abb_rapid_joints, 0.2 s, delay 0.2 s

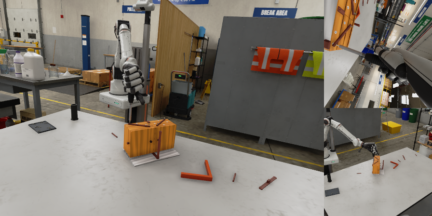R joints -52 18 109 20 -29 -80, 587 562 318, 94 14 -31, -13 99 5, 0, tips 91 136 113, 31 55 103, 8 51 79, -17 53 70, -42 61 68. Torso joints 478. Base. Camera 1132 1136 503, -80 -52 -30, -56 82 10
MoveAbsJ [-51.8,18.4,108.8,20.4,-29.4,-79.6], vmax, fine, tool0;
g_MoveTo 0.0;
Set_thumb [91.1,136.4,112.6];
Set_index [30.8,55.0,102.8];
Set_middle [8.0,51.2,79.3];
Set_ring [-17.0,52.7,70.0];
Set_little [-41.8,61.1,67.8];
Set_torso [478.4];
Set_base [0.0,0.0,0.0];

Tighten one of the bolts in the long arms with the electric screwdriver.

MoveAbsJ [-56.3,18.9,107.0,52.4,-34.5,-102.7], vmax, fine, tool0;
Set_thumb [90.6,135.7,113.5];
Set_index [30.8,56.2,97.1];
Set_middle [7.7,53.9,78.3];
Set_ring [-17.0,54.8,67.8];
Set_little [-42.1,61.4,68.0];
